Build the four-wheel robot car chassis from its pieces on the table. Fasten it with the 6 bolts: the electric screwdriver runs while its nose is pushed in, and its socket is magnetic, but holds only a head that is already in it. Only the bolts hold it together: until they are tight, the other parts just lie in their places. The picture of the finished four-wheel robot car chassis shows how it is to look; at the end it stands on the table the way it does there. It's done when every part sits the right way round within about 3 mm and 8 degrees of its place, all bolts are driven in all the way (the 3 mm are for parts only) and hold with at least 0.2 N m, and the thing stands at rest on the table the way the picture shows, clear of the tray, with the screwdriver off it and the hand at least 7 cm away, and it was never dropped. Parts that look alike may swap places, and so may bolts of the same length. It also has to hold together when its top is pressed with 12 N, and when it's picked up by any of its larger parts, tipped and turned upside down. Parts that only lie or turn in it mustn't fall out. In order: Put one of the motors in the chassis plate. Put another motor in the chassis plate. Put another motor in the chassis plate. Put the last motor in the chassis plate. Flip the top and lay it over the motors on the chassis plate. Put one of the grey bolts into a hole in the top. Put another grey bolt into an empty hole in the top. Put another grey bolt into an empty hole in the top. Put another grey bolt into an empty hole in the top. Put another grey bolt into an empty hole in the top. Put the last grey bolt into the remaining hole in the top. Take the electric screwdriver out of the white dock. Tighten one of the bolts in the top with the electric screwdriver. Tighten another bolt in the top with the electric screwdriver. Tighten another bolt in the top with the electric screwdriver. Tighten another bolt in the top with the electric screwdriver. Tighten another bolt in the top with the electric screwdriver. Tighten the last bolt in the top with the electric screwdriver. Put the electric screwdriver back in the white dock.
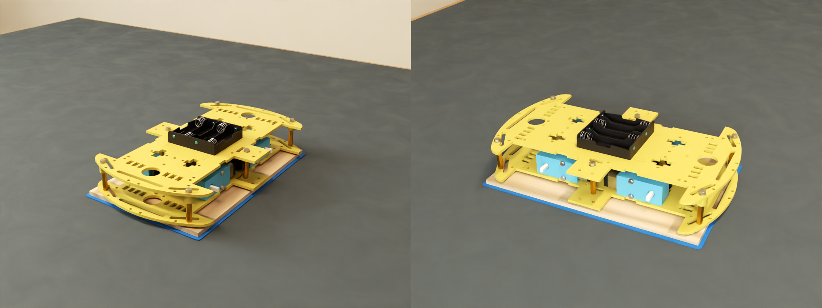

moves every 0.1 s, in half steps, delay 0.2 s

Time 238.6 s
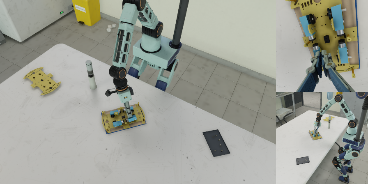C551 R494755414519596481470524592002e504626486

R500502491518502514500
R499502493513500514500
R499502493514500512500
R501504494510502512500
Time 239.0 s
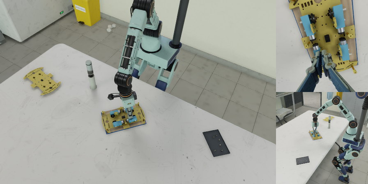C551 R495755412509599496470506595002e512630479

R501504498500500513500
R502504501497500510500
hold
R498502499
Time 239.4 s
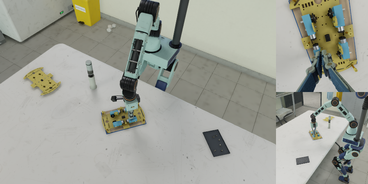C551 R496755412501600501470499595002e517630477

R498500499499500502500
hold
hold
hold
